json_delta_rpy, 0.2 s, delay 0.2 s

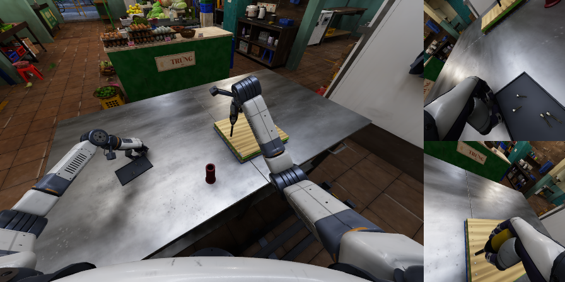R 644 -98 188, 2 4 -100, 98 -17 2, 27, tips 15 24 124, 24 65 126, 6 66 125, -10 43 56, -22 42 51. L 564 372 -4, 0 0 -100, -65 76 0, 3, tips 18 -34 107, 18 -60 108, 7 -44 74, -10 -41 66, -22 -39 60. Base. Head 0 48. Camera 130 1 598, 67 0 -74, 0 -100 0

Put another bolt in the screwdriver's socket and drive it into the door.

{"right": {"grip": 0.12}, "left": {"position": {"x": -4.4, "y": -5.7, "z": 0.1}, "rotation": {"roll": 0.0, "pitch": -0.1, "yaw": -2.6}}}
